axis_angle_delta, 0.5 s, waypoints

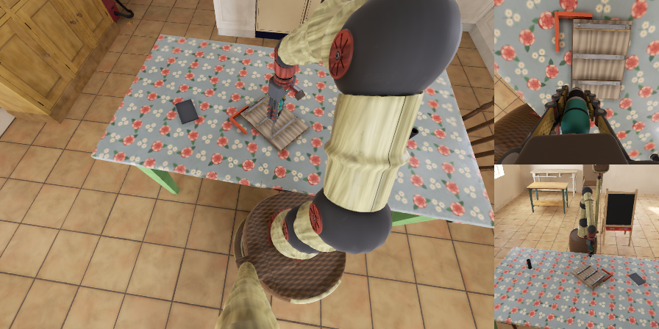R 497 -113 964, 0 0 -100, 47 -88 0, 34. Base. Camera 32 171 1623, 38 -13 -91, -31 -95 0

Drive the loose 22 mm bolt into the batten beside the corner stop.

position: 12.8 5.5 -0.4; rotation: 0.15 0.03 -0.99 2.8; gripper: 0.0
base: 0.0 0.0 0.0
